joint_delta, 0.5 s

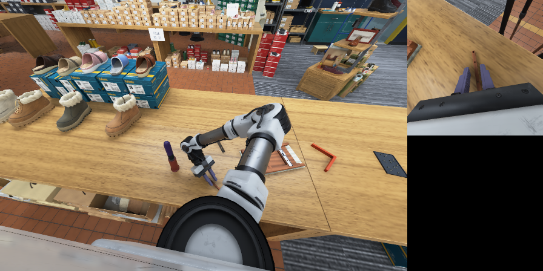R joints 28 97 -129 116 -78 92 27, 515 9 27, -41 -58 -70, -82 58 1, 23. Torso joints 670. Base. Head 9 50. Camera 246 12 697, 64 10 -77, 16 -99 0

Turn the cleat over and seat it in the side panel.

R495489491492491494502477 B500500500
